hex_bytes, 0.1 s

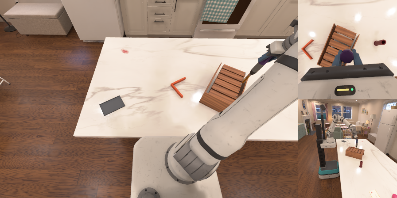R 582 444 513, 4 92 39, 100 0 -10, 30. Base. Head 0 58. Camera 759, 0 85 53, 100 0 0

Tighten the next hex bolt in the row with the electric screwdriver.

7F4800828800800800FFF800800800800800
